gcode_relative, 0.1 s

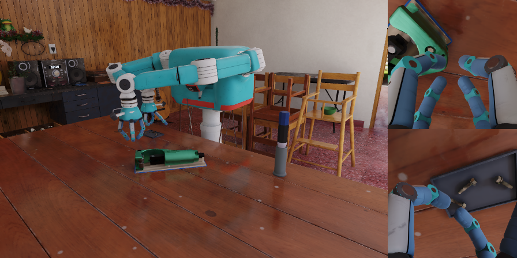R 270 -211 805, 0 0 -100, 91 42 0, 11, tips 0 -12 111, 96 0 109, 0 12 111, -95 0 110. L 566 50 873, -1 -1 -100, 84 -54 0, 25, tips 0 19 123, 19 0 123, 0 -19 123, -19 0 123. Base. Camera 1146 902 1216, -71 -64 -30, -67 75 -2

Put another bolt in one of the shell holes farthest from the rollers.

T1 G91 G1 X2.9 Y3.3 Z-5.2 A-0.2 B-0.1 C0.8 S11.6
T2 G91 G1 X-10.7 Y1.0 Z6.1 A-2.5 B0.1 C-0.7 S30.2
T2 M100 (thumb) 0.0 1.3 0.0
T2 M100 (index) 1.8 0.0 0.0
T2 M100 (middle) 0.0 -1.3 0.0
T2 M100 (ring) -1.3 0.0 0.0
